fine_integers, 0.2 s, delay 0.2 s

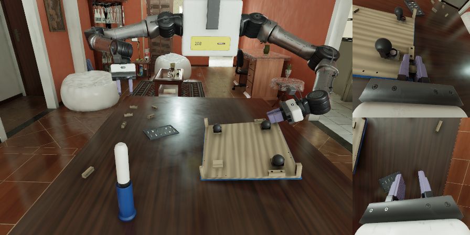R 457 -382 229, 49 13 -86, 26 -96 0, 34. L 472 219 126, -20 -87 -45, -98 15 16, 13. Base. Camera 1294 -165 466, -92 -1 -39, -1 100 1
45702,-38161,22858,-29407,-3952,-7935,3366,47192,21911,12581,14581,-15362,7191,1300,0,0,0

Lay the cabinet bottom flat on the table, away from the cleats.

45713,-38133,22848,-29415,-3950,-7935,3366,41338,24772,11881,14951,-15011,7683,0,-5,4,-1
